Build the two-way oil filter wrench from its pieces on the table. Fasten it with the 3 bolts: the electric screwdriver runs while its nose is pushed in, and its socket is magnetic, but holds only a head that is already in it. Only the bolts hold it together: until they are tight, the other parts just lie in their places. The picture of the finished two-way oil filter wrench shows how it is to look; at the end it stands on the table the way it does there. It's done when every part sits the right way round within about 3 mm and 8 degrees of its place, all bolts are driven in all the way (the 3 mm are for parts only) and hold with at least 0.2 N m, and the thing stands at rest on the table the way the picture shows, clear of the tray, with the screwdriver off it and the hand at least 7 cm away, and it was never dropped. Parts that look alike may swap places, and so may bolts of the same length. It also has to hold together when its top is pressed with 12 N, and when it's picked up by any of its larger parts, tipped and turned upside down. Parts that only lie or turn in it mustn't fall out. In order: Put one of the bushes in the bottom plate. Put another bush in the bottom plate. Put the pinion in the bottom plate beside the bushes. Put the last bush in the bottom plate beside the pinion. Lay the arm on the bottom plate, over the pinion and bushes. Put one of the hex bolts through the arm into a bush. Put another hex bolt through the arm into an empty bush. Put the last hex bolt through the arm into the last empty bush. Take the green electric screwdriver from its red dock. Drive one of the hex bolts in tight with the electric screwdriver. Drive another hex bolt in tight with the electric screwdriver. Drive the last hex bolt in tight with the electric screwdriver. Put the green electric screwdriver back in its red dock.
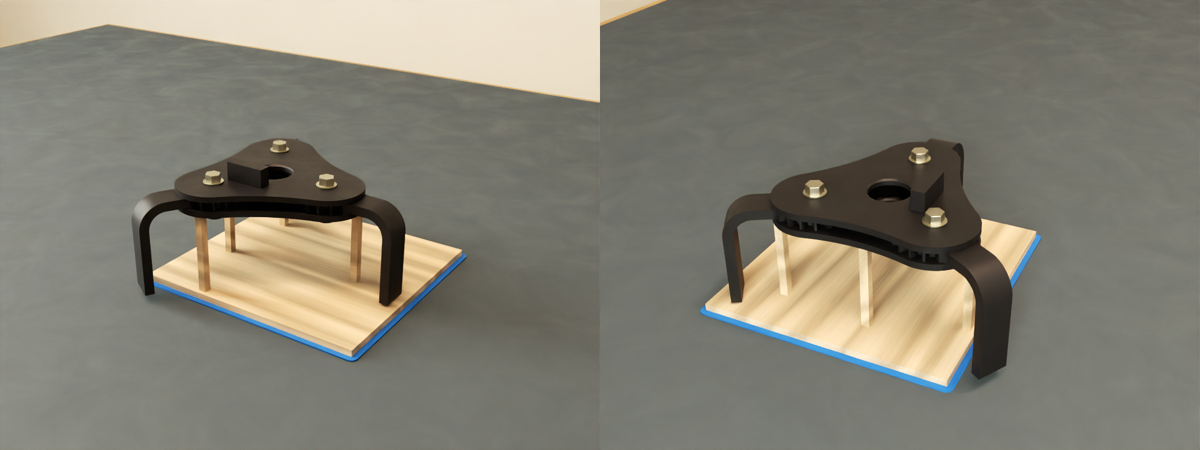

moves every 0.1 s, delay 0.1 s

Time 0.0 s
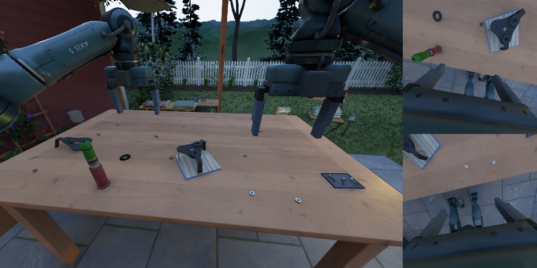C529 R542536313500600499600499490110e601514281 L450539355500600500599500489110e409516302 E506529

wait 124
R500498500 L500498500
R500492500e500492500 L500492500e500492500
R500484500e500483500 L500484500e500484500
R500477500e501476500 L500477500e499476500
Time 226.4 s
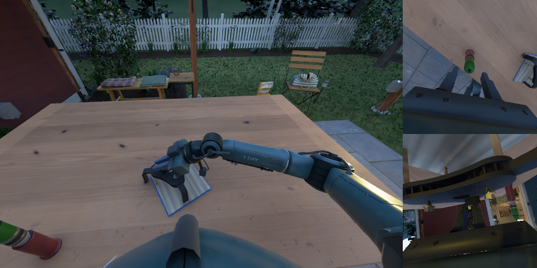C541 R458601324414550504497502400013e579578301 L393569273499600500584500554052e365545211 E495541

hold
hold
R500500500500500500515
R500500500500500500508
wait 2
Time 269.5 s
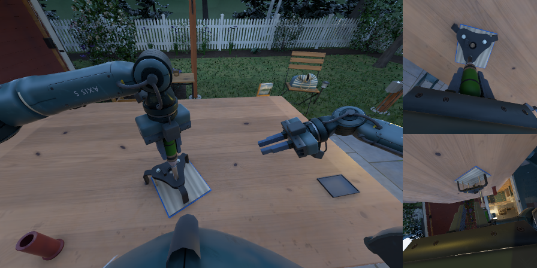C541 R544581326413550504497502400021e629550258 L478575314500600501584500554032e406532298 E495541

hold
L500505499
hold
L500503500
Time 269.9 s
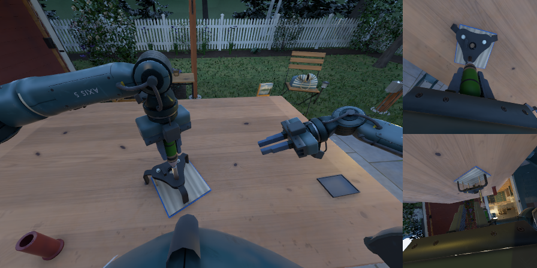C541 R544581326413550504497502400021e629550258 L478576314500600501584500554032e406532298 E495541

L500504499
hold
L500504499
L500505499
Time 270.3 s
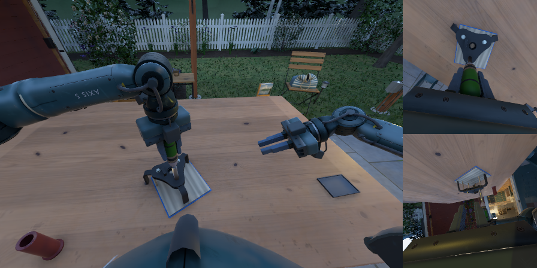C541 R544581326413550504497502400021e629550258 L478576314500600501584500554032e406533298 E495541

hold
hold
L500505499
hold
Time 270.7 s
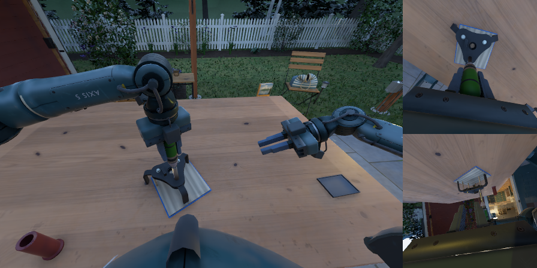C541 R544581326413550504497502400021e629550258 L478577314500600501584500554032e406533298 E495541

hold
L500504500
L500505500
hold
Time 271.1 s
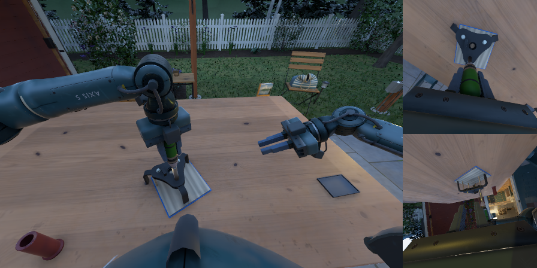C541 R544581326413550504497502400021e629550258 L478577315500600501584500554032e406533298 E495541

L500505499
hold
hold
L500505499
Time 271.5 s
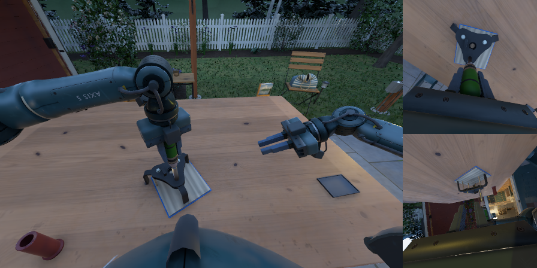C541 R544581326413550504497502400021e629550258 L478577315500600501584500554032e406533298 E495541

hold
L500505499
L500505499
L500505499
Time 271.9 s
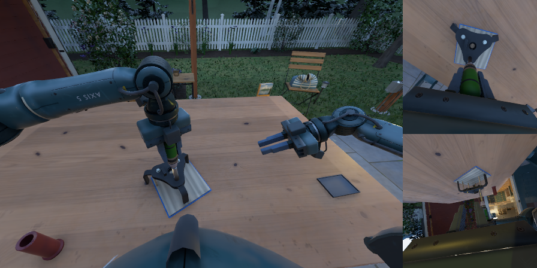C541 R544581326413550504497502400021e629550258 L478578315500600501584500554032e406533298 E495541

hold
L500505499
L500505499
L500505500
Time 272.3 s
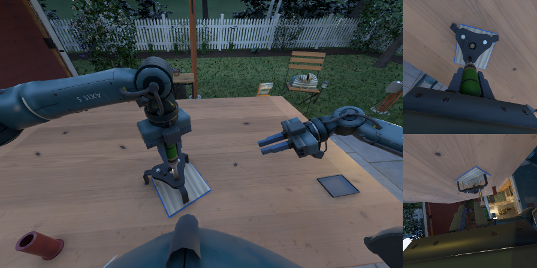C541 R544581326413550504497502400021e629550258 L478578315500600501583499555032e406534298 E495541

hold
hold
hold
hold
Le504530503
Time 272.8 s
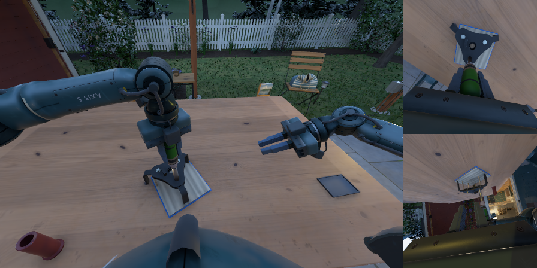C541 R544581326413550504497502400021e629550258 L478578315500600501584500554032e406534298 E495541

Re500501500
hold
hold
L500503499
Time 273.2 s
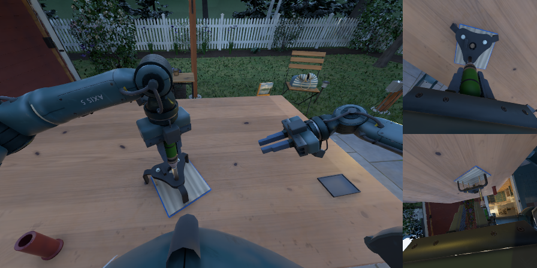C541 R544580326413550504497502400021e629550259 L478578315500600501584500554032e407539299 E495541

L500498499
L500494499e500491500
Re500500500 L500491499
L500487500e500484499
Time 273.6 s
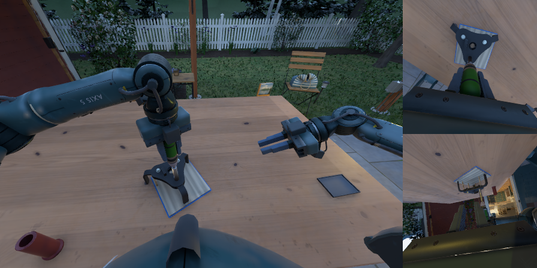C541 R544581326413550503497502400021e629550258 L478578314500600501584500554032e407539298 E495541

L500485501e499481498
L497483505e498478497
L494485508
L494489508
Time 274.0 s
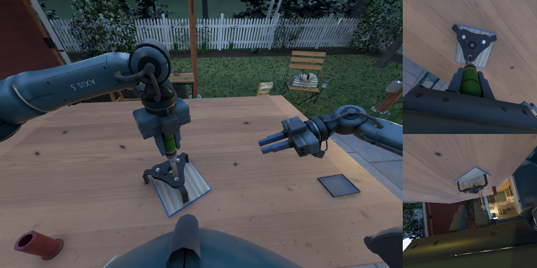C541 R544580326413550504497502400021e629550258 L478571315500600500584500554032e406531298 E495541

L497495504
hold
hold
hold
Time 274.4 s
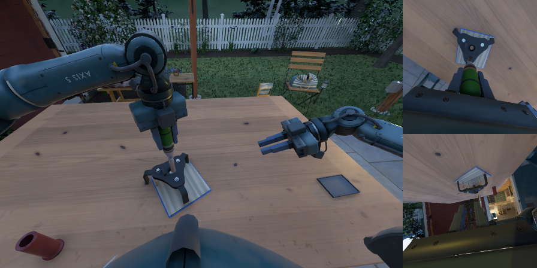C541 R544581326413550504497502400021e629550258 L476569317500600500584500554032e406529297 E495541

hold
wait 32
L492499495
L482498490
L470497484e471498481
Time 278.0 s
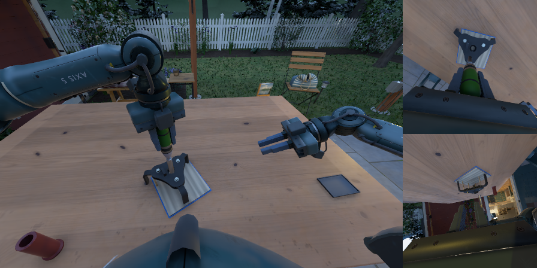C541 R544581326413550504497502400021e629550258 L473568315500600501584500554032e402530295 E495541

L462497479e463490472
L457496476
L456495475e461497464
L456497475
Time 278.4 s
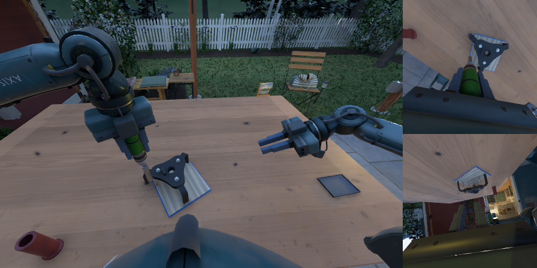C541 R544580326413550504497502400021e629550258 L458567307500600501584499554032e390527286 E495541

L457497475
L457498475
L456497475
L455496475
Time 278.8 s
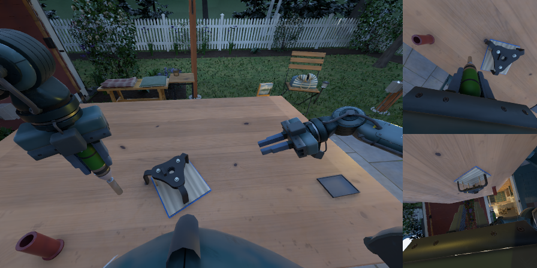C541 R544581326413550503497502400021e629550258 L436566295500600501584499554032e371531262 E495541

L455496475
L456496476
L455496475
L456496475
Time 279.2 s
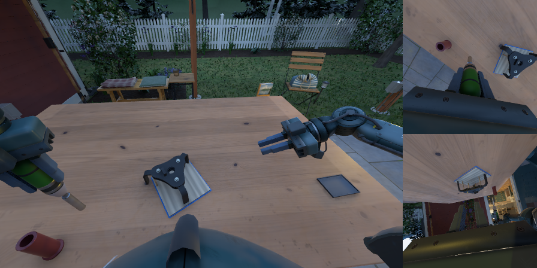C541 R544581326413550504497502400021e629550258 L420565286500600501584499554032e365534244 E495541

L457496475
L457497476e503512449
L458499476
L469505482
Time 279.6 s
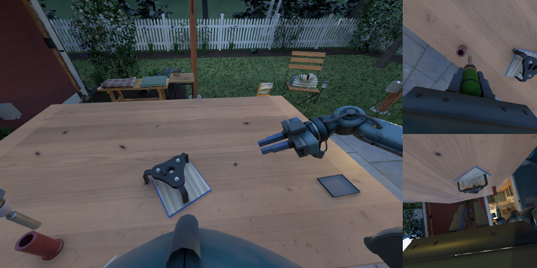C541 R544580326413550504497502400021e629550258 L399563274500600501584500554032e365539215 E495541

L483512490
L493519497
L498523499e503504489
Re500499500 L500526500
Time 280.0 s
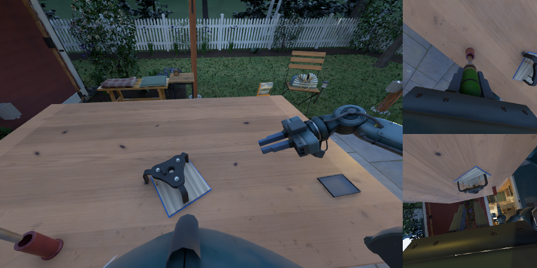C541 R544579326413550504497502400021e629550258 L394571271499600500584500554032e367540206 E495541

L501528500e503502491
Re500497500 L501527500
L500526500e502502494
Re500497500 L500521501
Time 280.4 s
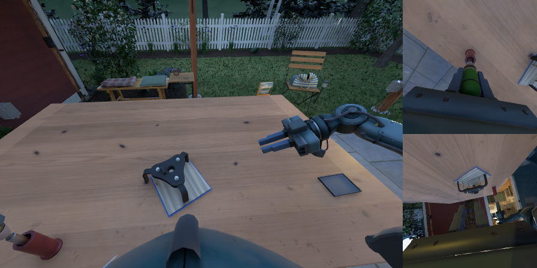C541 R544579326413550504497502400021e629550258 L394581271499600500584500554032e368540203 E495541

L501518500e501502497
L501515500
L500515500
L500513500
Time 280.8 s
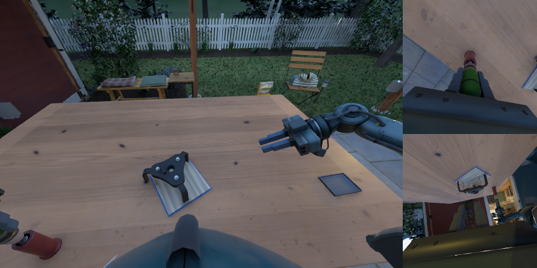C541 R544578326413550504497502400021e629549258 L394589271499600501584500554032e368538201 E495541

L500512500
L500507500
L500502500
hold
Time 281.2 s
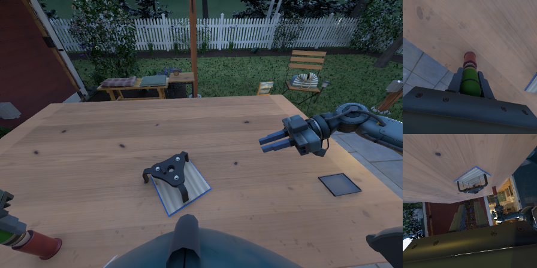C541 R544578326413550504497502400021e629549258 L394593271499600501584500554032e368538201 E495541

hold
hold
L500500499500500500517
hold
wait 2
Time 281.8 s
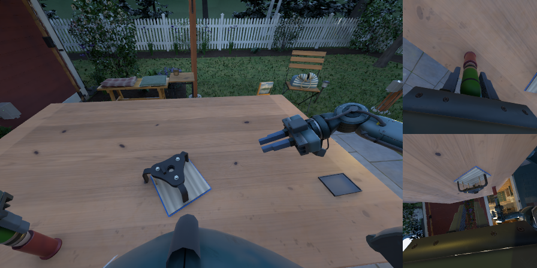C541 R544578326413550504497502400021e629549258 L394593271499600501584500554048e369538201 E495541

L500495501
L500484501
L500472501500500500506
L500460500
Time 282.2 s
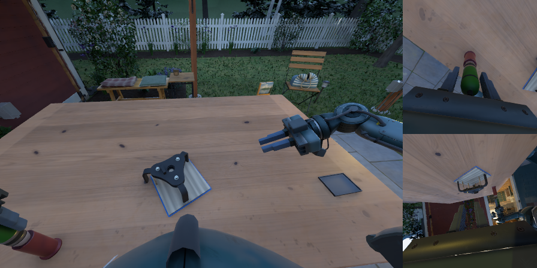C541 R544578326413550504497502400021e629549258 L394586272499600501584500554052e368538202 E495541

L500454500499500500507
L499453500
L500459500
L500471500
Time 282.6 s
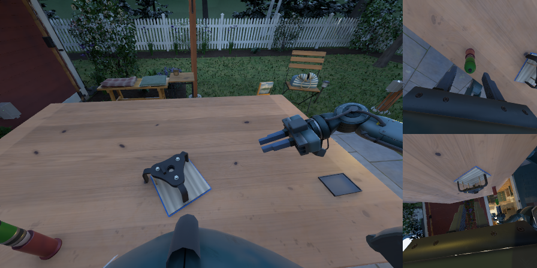C541 R544578326413550504497502400021e629549258 L394567271499600500584500554059e366538207 E495541

L500484500
L500493500
L500498500500500500504
hold
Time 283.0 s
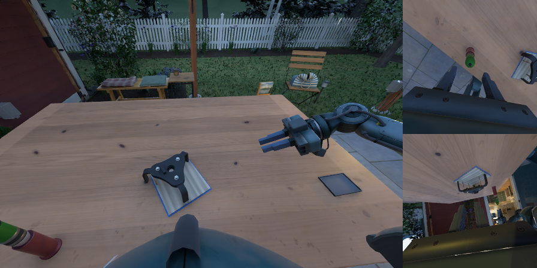C541 R544578326413550504497502400021e629549258 L394563271500600500584500554059e366538210 E495541

hold
L500501500500500500497
hold
L500500500
